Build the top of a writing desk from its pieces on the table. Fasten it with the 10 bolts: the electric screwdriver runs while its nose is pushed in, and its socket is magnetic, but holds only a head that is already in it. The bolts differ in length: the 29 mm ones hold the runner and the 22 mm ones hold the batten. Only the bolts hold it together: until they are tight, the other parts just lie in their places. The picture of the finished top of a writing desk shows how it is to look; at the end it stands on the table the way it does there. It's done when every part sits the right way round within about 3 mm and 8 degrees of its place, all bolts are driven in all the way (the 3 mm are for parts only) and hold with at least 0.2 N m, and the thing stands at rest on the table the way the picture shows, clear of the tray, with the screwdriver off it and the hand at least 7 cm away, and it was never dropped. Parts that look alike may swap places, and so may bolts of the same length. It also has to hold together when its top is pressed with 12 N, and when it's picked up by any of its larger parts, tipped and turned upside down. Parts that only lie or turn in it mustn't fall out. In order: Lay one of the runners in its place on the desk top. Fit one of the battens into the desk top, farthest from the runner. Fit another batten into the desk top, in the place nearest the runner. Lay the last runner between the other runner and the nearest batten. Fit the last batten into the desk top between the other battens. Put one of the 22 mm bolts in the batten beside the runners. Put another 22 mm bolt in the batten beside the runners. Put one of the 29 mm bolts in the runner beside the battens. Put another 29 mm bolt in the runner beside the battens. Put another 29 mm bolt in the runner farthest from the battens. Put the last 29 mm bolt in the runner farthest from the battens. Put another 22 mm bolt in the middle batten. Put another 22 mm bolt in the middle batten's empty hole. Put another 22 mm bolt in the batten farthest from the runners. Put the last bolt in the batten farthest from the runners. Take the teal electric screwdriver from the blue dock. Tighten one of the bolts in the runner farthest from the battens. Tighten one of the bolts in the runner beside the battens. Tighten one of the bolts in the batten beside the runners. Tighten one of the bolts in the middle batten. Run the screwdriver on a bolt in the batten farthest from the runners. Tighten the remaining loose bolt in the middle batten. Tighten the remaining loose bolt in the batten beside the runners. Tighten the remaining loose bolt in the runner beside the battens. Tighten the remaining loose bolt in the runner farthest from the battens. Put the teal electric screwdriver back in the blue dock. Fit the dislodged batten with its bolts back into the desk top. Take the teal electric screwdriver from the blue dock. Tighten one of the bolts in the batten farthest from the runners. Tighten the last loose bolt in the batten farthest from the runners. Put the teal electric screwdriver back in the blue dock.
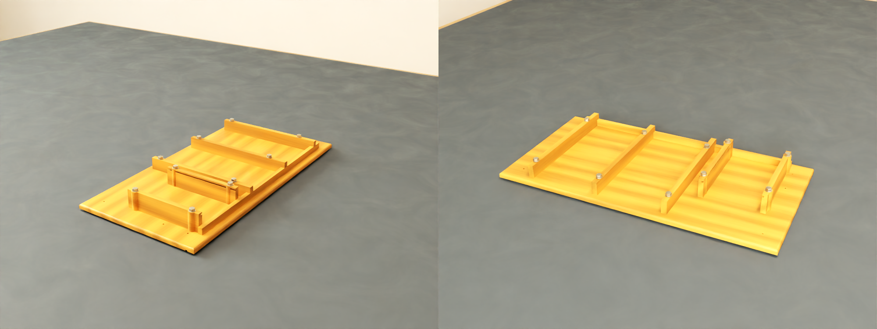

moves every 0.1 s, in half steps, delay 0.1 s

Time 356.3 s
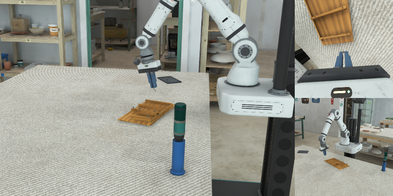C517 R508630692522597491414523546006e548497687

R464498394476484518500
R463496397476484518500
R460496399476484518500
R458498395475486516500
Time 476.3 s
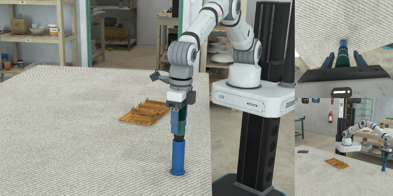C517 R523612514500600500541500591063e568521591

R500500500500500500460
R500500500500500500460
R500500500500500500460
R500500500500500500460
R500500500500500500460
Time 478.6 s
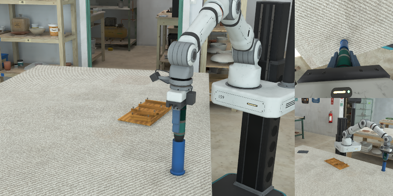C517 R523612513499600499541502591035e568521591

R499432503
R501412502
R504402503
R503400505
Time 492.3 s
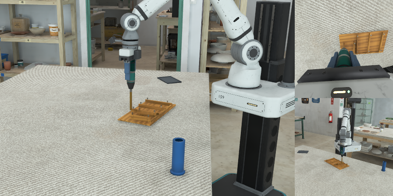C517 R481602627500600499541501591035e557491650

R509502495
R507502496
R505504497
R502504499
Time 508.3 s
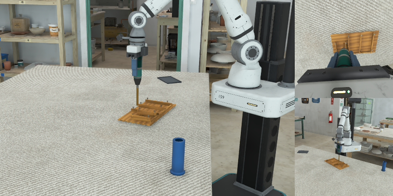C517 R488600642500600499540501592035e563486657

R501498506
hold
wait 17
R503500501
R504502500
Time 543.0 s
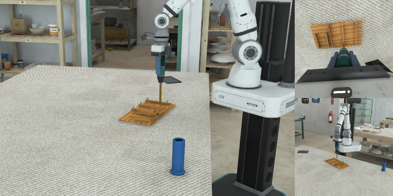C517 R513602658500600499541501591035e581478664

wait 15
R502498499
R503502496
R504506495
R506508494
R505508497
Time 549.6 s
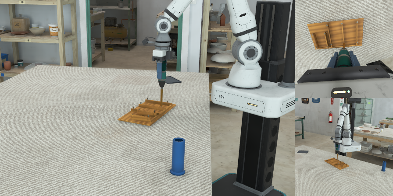C517 R514607658500600499541501591035e579479663

hold
R502508499
hold
hold
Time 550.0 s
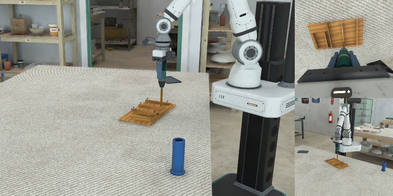C517 R514607658500600499542501591035e578479663

hold
hold
hold
R500508500
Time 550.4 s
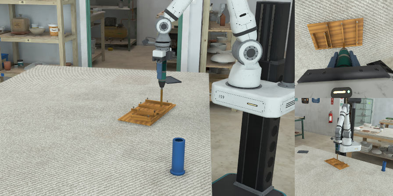C517 R514607658500600499542501591035e578479663

R500508500500502500500
hold
hold
hold
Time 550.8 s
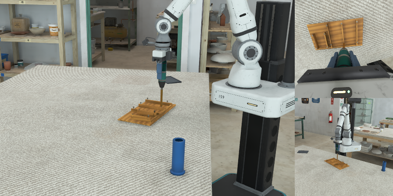C517 R514608658500600499543501590035e578479663

R500508500
hold
hold
hold
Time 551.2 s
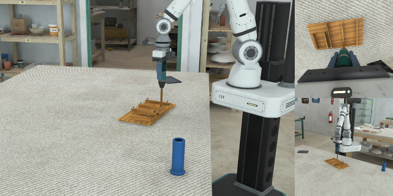C517 R514608658500600499543501590035e578479663

hold
R501508502500502500500
hold
hold
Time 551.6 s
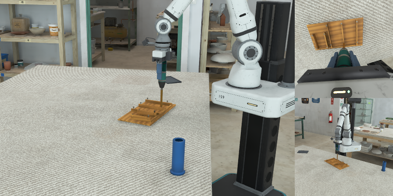C517 R514608658500600499543501590035e578479663

hold
R502508499
hold
hold
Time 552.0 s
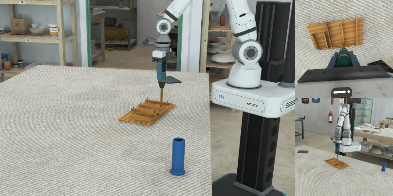C517 R514608658500600499544501590035e578479663

hold
hold
R500508500
R500508500500502500500
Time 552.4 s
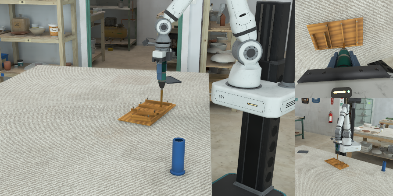C517 R514608658500600499543501590035e578479663

hold
hold
hold
R501508502
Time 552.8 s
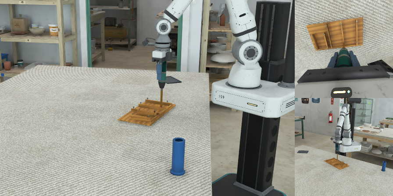C517 R514608658500600499544501590035e578479663

hold
hold
R500498500500500500500
hold
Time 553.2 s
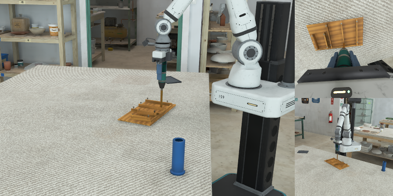C517 R514609658500600499544501590035e577479663

R500502500500500500500
hold
hold
hold
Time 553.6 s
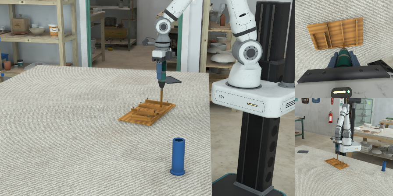C517 R514608658500600499544501590035e578479663

hold
hold
hold
hold
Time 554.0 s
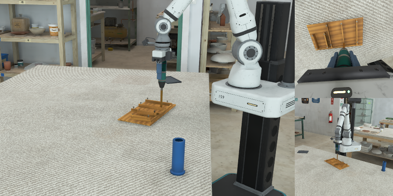C517 R514608658500600499544501590035e578479663

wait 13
R501502502
R501502502500496500500
R500500500500490500500
R500500500500490500500
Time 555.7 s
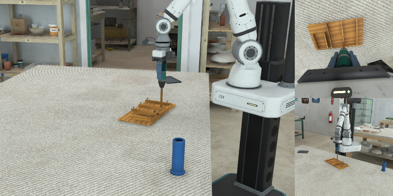C517 R514608658500600498543501590035e578479663

R500498500500494500500
R501494502
R501492502
R503490501
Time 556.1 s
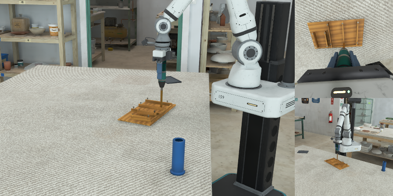C517 R514608658500600498538501592035e578479663

hold
hold
hold
hold
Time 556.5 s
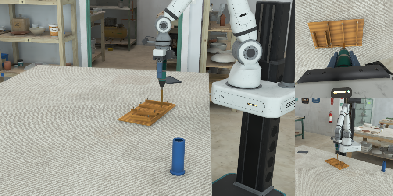C517 R515607658500600499538501592035e579479664

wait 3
R500496500
R498490501
R497482504
R492474511
R485472522500502500500
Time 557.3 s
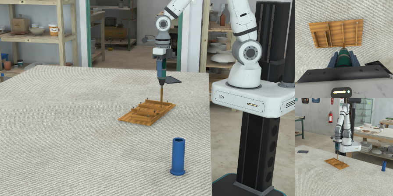C517 R514604659500600499538501592035e580478664

R476478539502504499500
R467488552
R462494560500502500500
R458496564
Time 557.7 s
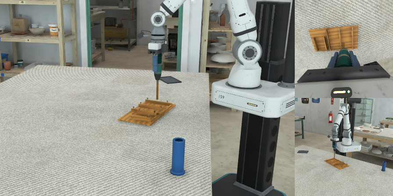C517 R507601669500600499540501592035e578479667

R458496569
R458496569
R465498561
R473500547
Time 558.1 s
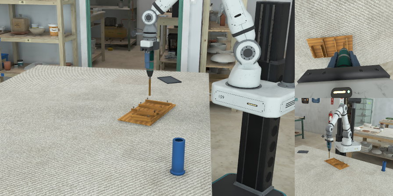C517 R499601683500600498540501591035e571482672

R485502527
R492504511
hold
hold
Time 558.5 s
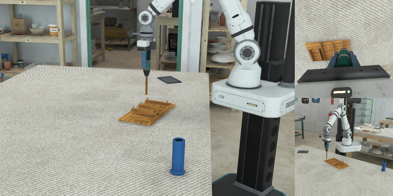C517 R496602687500600499540501592035e569483674

hold
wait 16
R503500501
R506504499
R508506498
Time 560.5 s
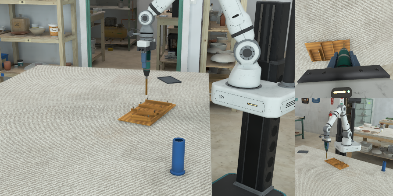C517 R497602687500600499540501591035e569483674

R507506496
R505506497
R505506497
R504506500
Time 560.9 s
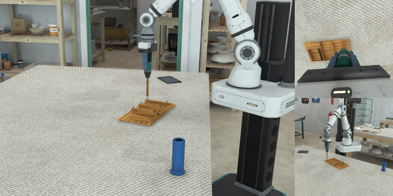C517 R498604686500600499540501591035e568483674

R503504501
R500502500
R500502500
R500502500
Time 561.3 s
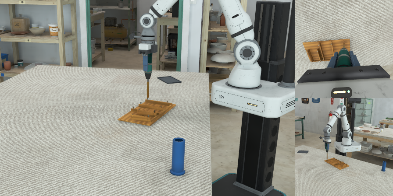C517 R498605686500600499540501591035e568484674

R500502500
hold
hold
R501500502
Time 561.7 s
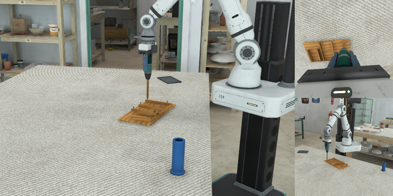C517 R498605686500600499540501591035e568484674

R502500503
hold
hold
hold
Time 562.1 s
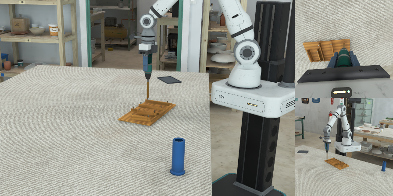C517 R498605686500600498540502591035e568484674

hold
hold
hold
hold
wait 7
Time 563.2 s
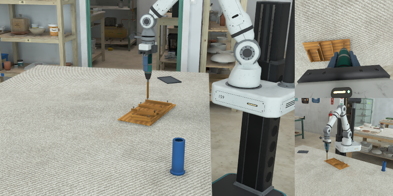C517 R498605686500600498540501591035e568484674

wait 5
R499504503
R499506503
hold
R501504502502502499500
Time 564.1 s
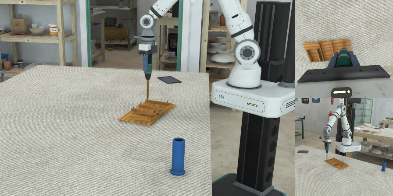C517 R498606687500600498540502591035e567484674

R501506502
hold
R500506500
hold
